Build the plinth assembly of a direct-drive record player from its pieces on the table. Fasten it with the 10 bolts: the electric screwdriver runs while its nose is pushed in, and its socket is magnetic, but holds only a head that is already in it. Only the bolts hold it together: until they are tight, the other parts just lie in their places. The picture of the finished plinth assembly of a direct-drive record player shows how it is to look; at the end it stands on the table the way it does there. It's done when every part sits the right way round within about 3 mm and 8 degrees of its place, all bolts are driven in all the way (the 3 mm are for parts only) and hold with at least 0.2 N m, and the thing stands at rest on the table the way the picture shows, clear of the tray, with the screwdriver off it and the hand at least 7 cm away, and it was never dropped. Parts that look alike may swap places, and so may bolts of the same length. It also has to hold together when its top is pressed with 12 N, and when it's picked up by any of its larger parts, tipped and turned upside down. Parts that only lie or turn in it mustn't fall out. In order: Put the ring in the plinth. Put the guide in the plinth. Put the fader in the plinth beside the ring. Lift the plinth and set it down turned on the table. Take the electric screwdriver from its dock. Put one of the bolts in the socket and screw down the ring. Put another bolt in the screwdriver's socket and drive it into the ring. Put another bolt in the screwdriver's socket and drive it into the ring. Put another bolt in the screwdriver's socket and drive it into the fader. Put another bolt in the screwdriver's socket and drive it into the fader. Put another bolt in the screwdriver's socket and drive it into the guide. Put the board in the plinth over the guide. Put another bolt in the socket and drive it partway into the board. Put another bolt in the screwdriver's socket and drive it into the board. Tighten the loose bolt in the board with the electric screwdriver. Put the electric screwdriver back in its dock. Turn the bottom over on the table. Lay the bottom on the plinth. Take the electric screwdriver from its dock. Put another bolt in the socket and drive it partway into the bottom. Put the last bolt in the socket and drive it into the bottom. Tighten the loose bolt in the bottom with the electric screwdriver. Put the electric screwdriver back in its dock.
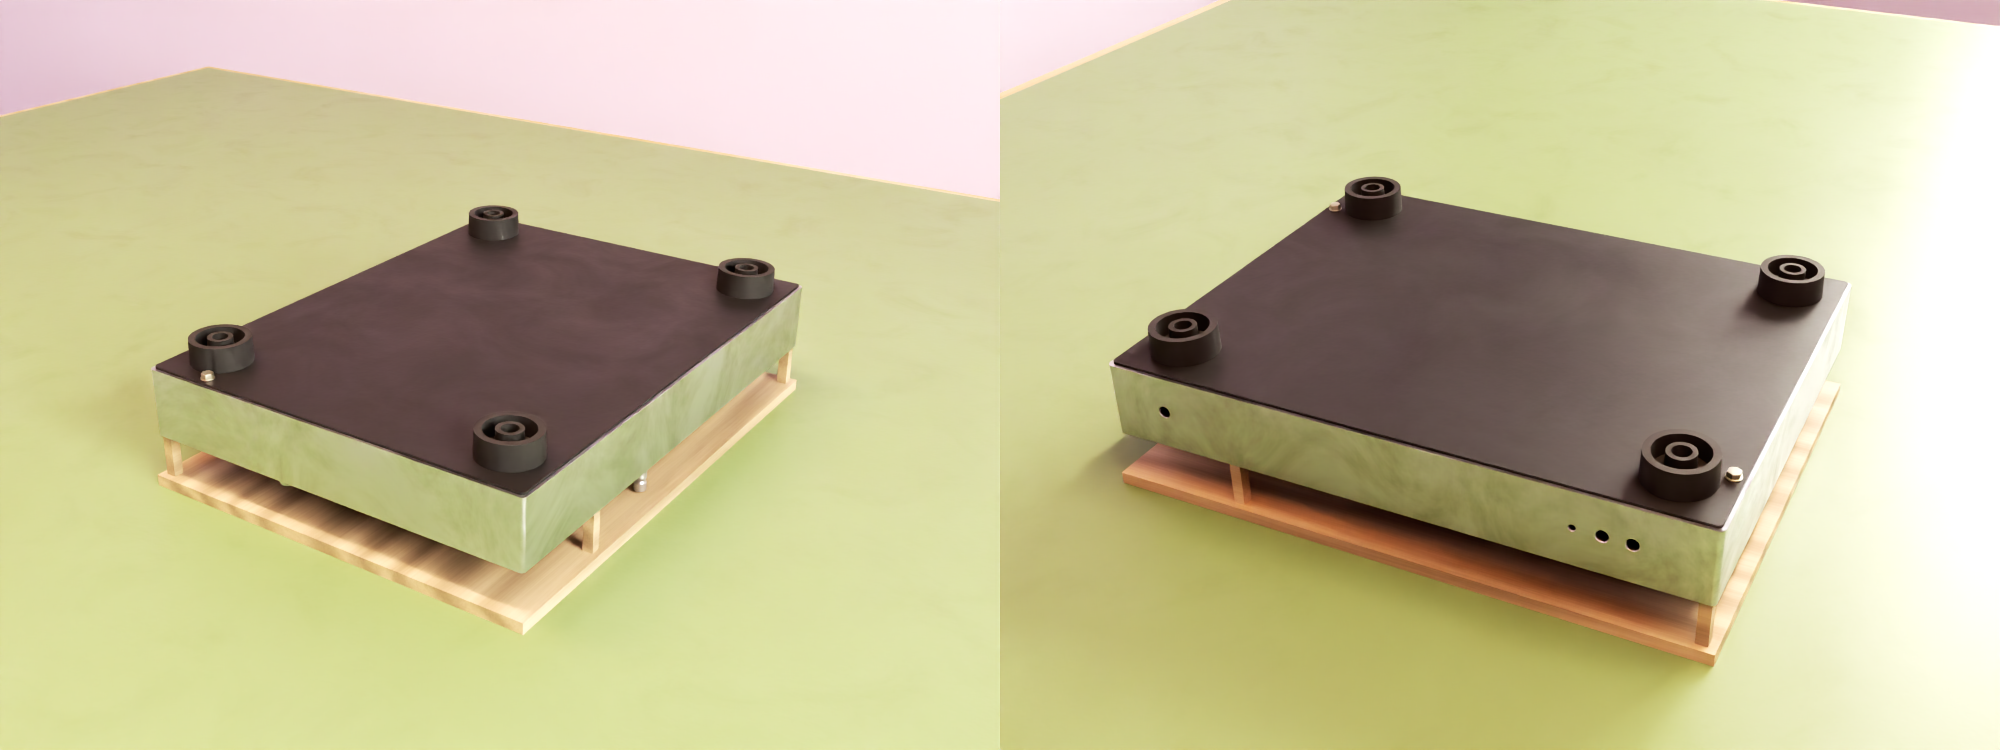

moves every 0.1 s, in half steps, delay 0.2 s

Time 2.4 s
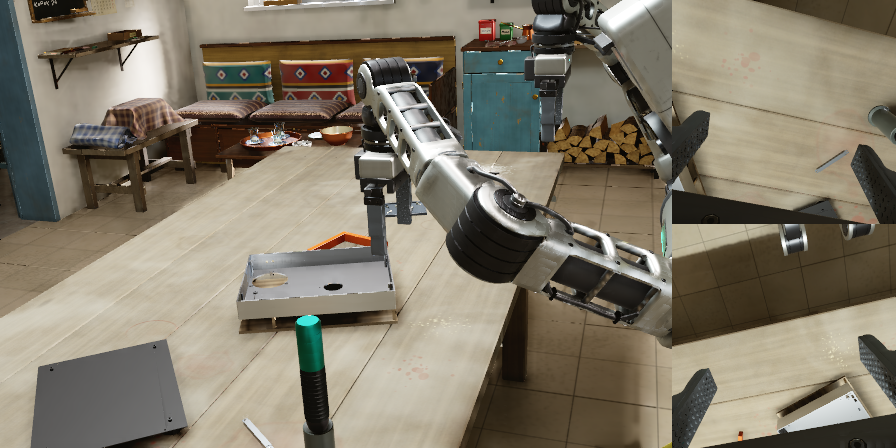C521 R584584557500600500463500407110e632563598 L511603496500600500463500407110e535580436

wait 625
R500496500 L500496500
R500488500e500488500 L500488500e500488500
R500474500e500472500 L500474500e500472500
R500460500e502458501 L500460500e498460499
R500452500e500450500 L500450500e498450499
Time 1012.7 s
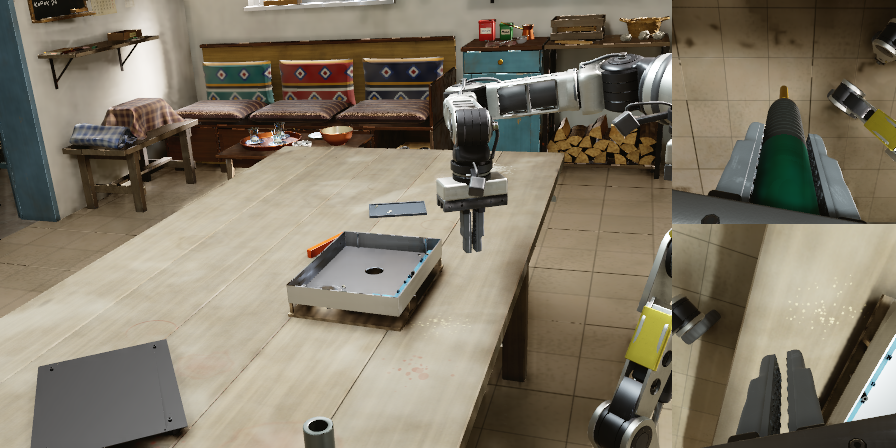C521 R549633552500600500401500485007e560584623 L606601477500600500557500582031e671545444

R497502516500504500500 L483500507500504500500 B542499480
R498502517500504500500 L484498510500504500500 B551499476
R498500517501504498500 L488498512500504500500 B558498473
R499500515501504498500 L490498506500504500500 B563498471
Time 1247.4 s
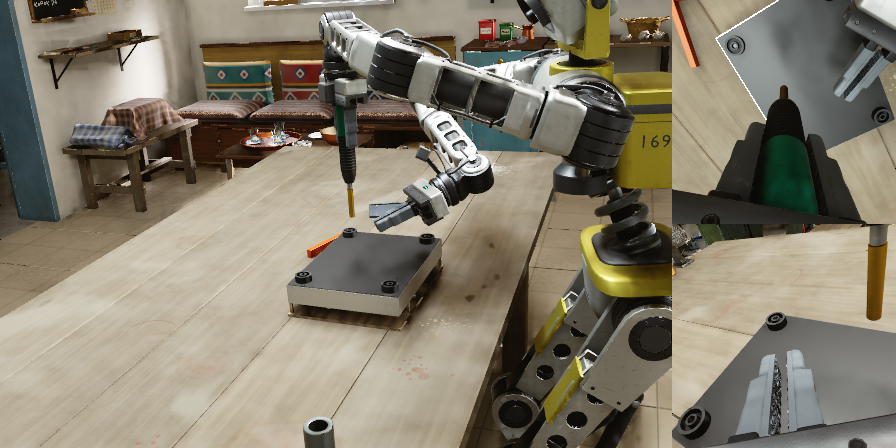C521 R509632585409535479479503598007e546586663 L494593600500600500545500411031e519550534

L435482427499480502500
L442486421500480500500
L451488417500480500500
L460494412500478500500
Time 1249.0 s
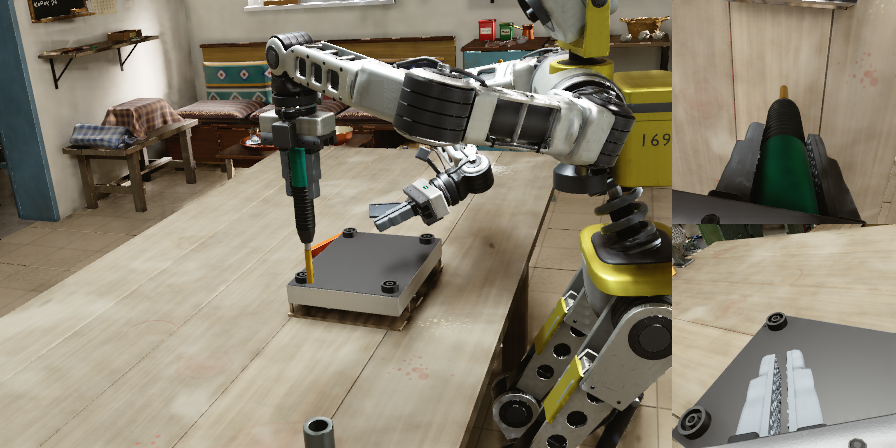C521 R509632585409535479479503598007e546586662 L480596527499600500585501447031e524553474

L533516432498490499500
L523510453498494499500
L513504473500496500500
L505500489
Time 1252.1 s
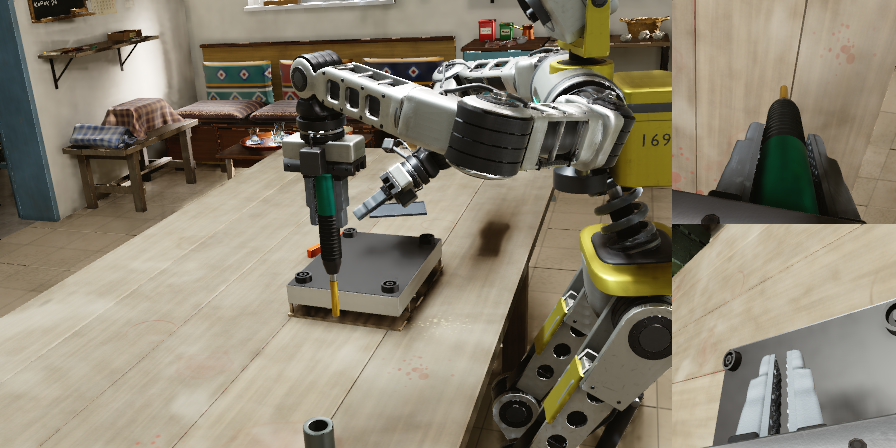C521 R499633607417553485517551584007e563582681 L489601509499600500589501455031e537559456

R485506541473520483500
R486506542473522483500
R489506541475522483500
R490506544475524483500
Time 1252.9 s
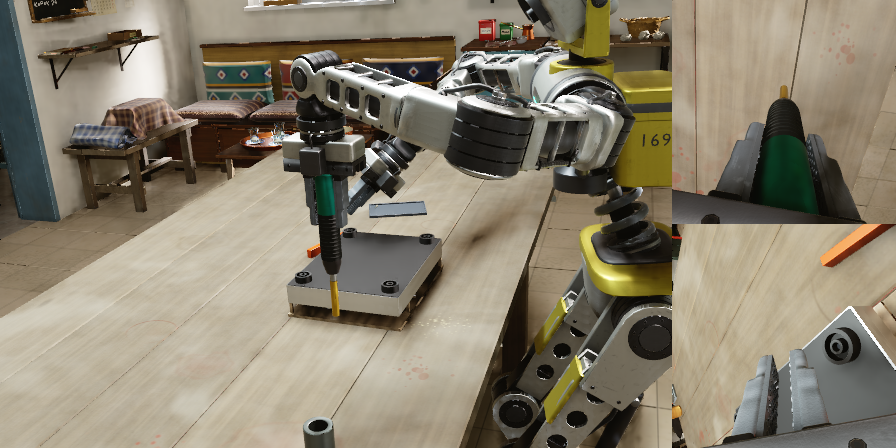C521 R494636627428568487557569544011e577579689 L489601509499600500589501455031e537559456

R497508543477526484500e516486508
R499508544479526483500
R499508544479526483500
R497508543478528485500
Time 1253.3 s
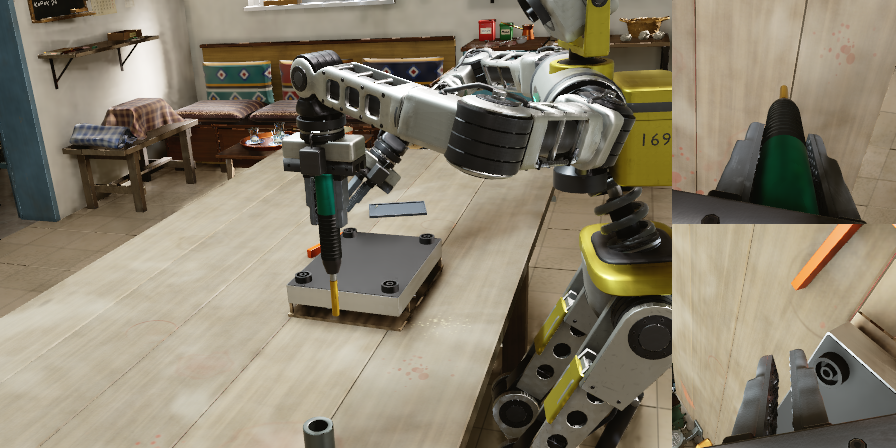C521 R493638635433573488570568522011e579577690 L489601509499600500589501455031e537559456

R497510543480528486500
R499510544481528484500
R501508545481530484500
R503508544483530485500
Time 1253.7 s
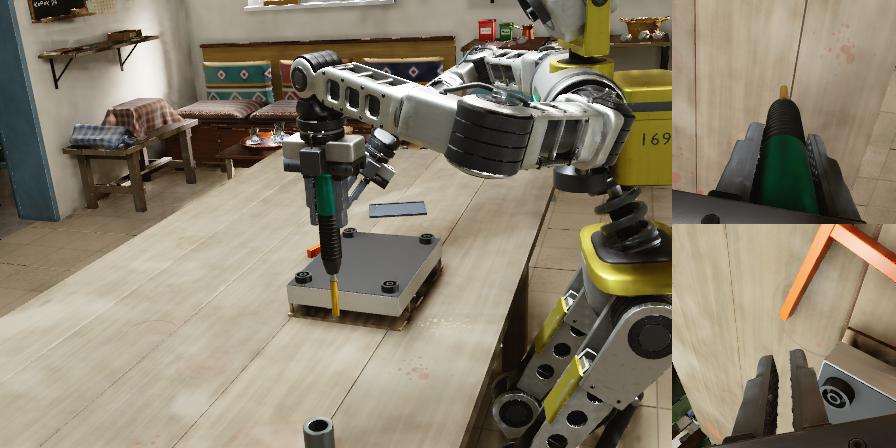C521 R492640645439579490579561496011e582576691 L489601509499600500589501455031e537558456

R505510545483530485500
R505510545483530485500
R505510545485530486500
R508510544485532486500
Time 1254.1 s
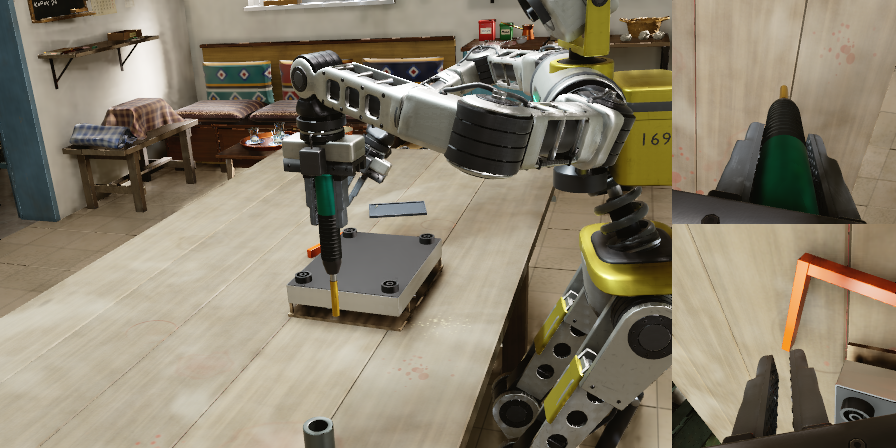C521 R493642655447584491582549469011e584576692 L489601509499600500589501455031e537558456

R508510544485532486500
R506510543486532487500
R508510544486532487500
R508510544486534487500
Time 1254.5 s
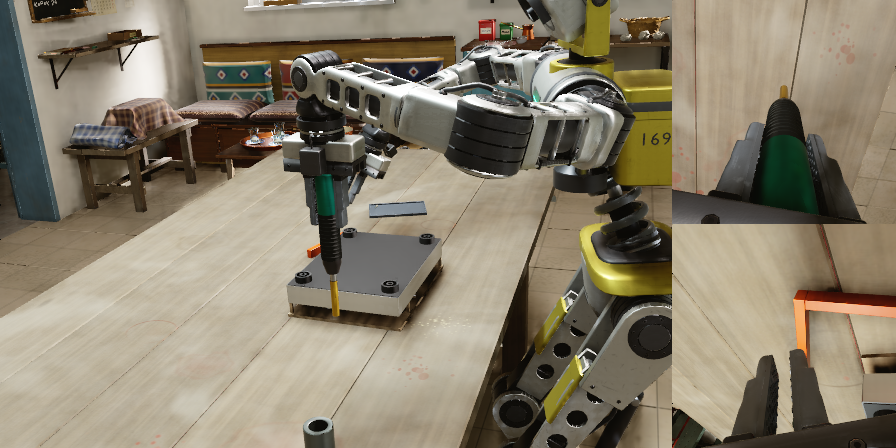C521 R495644665455589493575534443011e586576692 L489601509499600500589501455031e537558456

R508510544489534486500
R510512543489532486500
R512512544488534488500
R516510545490534489500
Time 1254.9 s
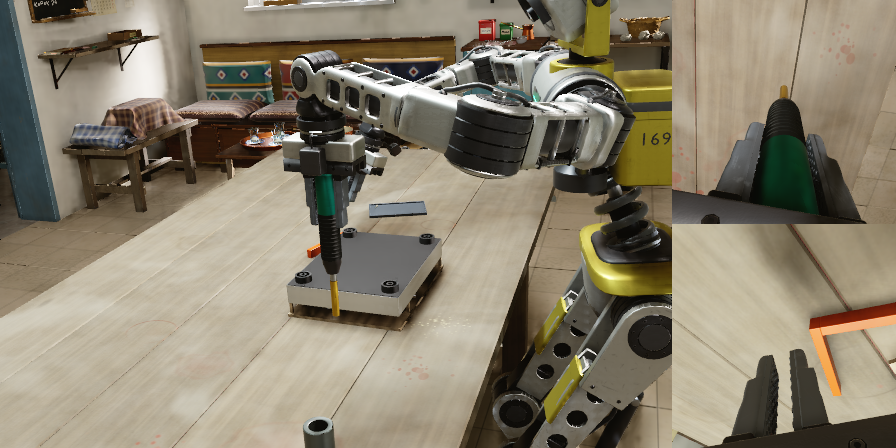C521 R497647675463593495560520423011e586577692 L489601509499600500589501455031e537558456

R516510545491534487500
R516512545491536487500
R515512543493536488506e496494500
R519512544493534488500 Le501498503
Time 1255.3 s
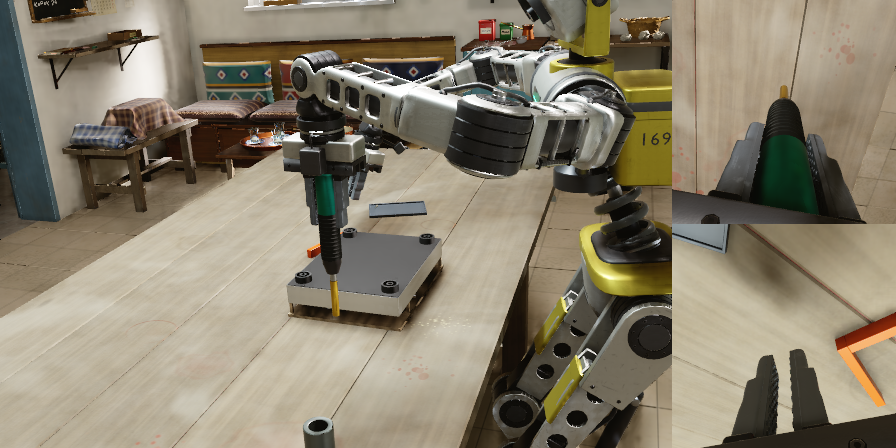C521 R500649685471595496539509408011e586577692 L489601509499600500589501455031e537558456

R517510544494534488500
R520514545494536488500 L500496500
R523516544496536489500
R523516544497536488500
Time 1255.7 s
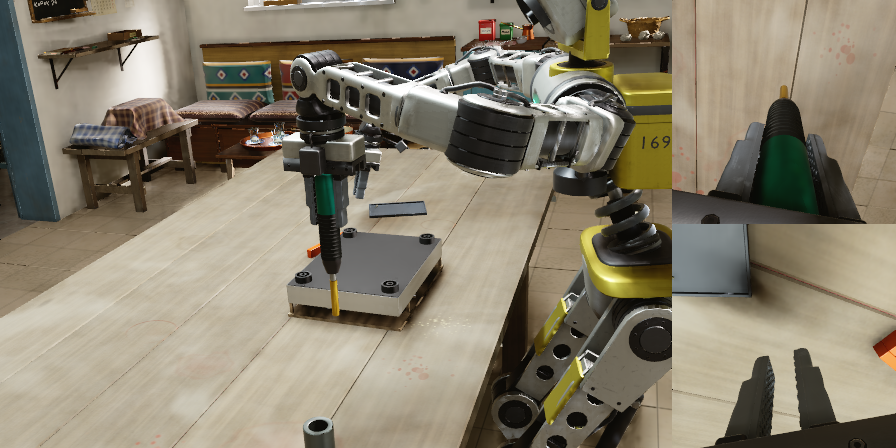C521 R504652694479598498514501401017e585577692 L489601509499600500589501455031e538558457

R522516542497536488500
R523516540497536488500
R523514540497536488500
R524514543497536488500
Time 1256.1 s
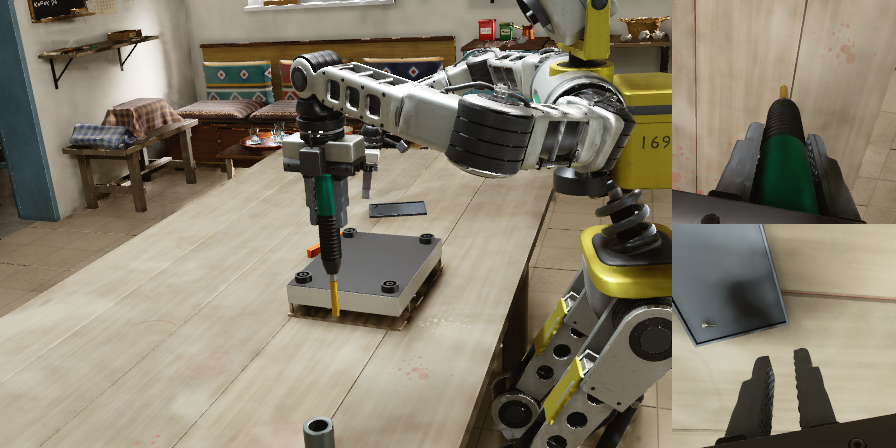C521 R509655703486599500490499401017e584578692 L489601509499600500589501455031e538558456

R522516542498536490500
R523516540498534490500
R522516537498532490500
R516516526499522493500
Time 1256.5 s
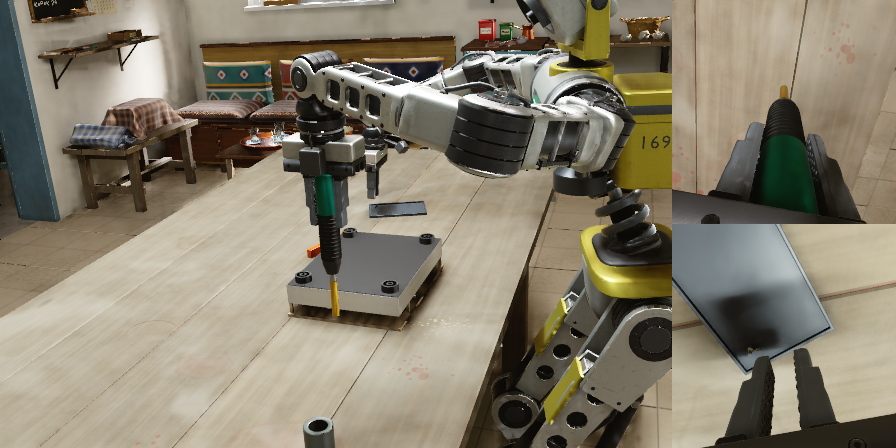C521 R514659713496600500460499408017e581580690 L489601509499600500589501455031e538558456

R506518512
R503514504
R502506501500500500500
hold
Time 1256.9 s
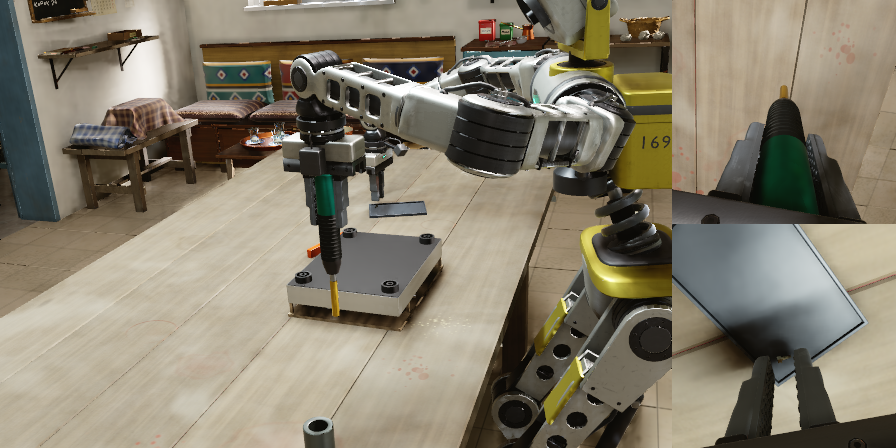C521 R517662716499600500451500413017e579582690 L489601509499600500589501455031e538558456

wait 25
R499502502
R499508502
R499512502500502500500
R501514503
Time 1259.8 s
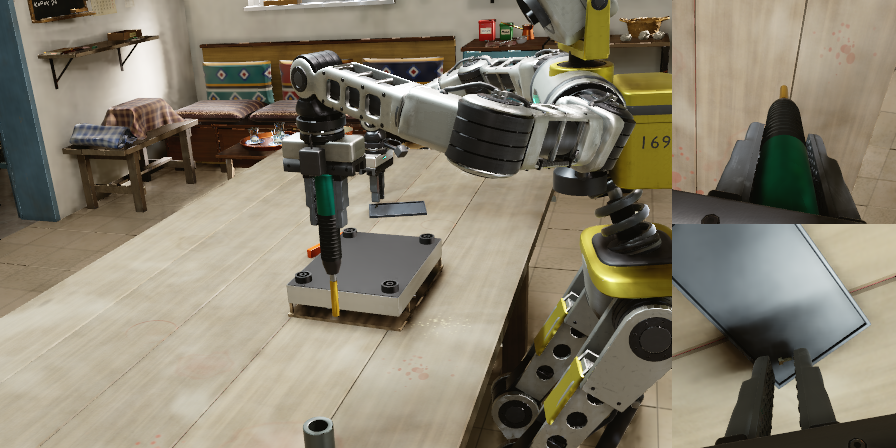C521 R517662716499600500451500413017e579582689 L489601509499600500589501455031e538558456

R502512501
R500510500
R500508500
R500508500
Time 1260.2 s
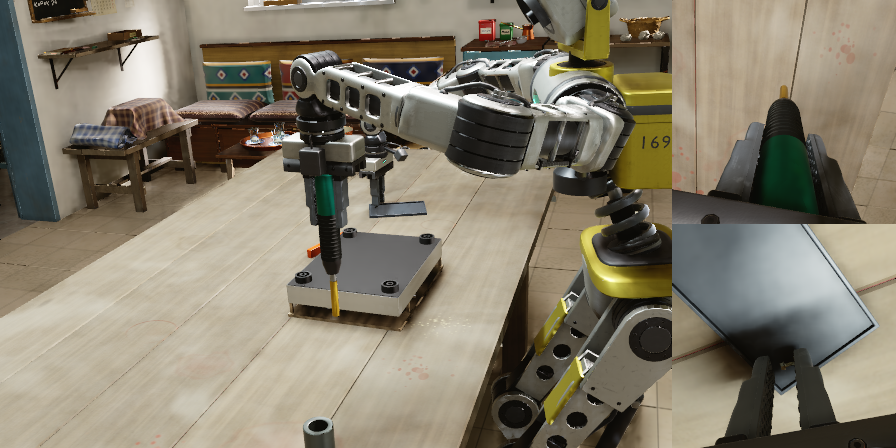C521 R517665717499600500450500413017e578583689 L489601509499600500589501455031e538558456

R502506501
R502506501
hold
hold
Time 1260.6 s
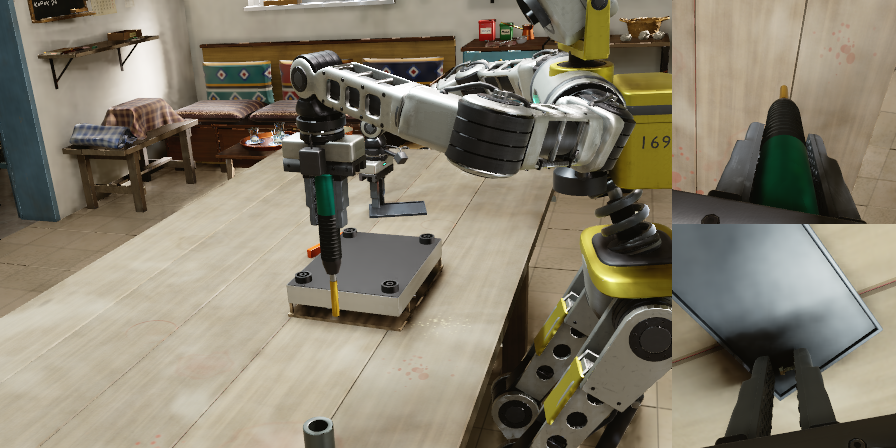C521 R517667717499600500451500413017e578584689 L489601509499600500589501455031e538558456

R499500502500500500483
hold
hold
hold
